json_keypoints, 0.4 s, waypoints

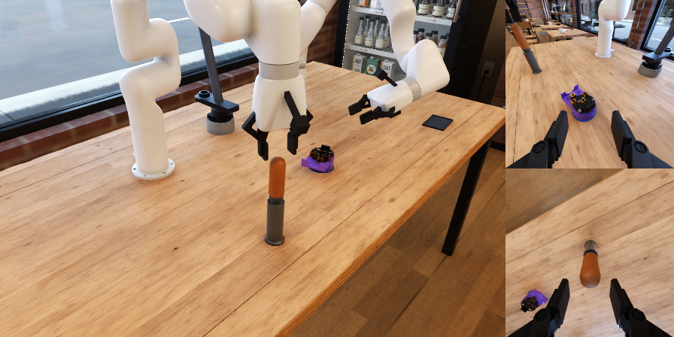R 531 -318 249, 4 0 -100, -42 -91 -1, 56. L 460 152 154, -47 -81 -34, -87 50 0, 59. Camera 1011 -902 645, -59 62 -51, 73 69 0
{"right": {"points": [527.1, -317.9, 368.4, 547.5, -284.0, 248.9, 515.3, -352.9, 248.1]}, "left": {"points": [516.5, 249.7, 195.5, 425.7, 172.0, 154.3, 494.5, 132.3, 154.2]}}

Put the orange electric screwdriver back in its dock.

{"right": {"points": [527.8, -317.3, 396.2, 551.4, -274.9, 276.6, 511.1, -360.9, 275.9]}}
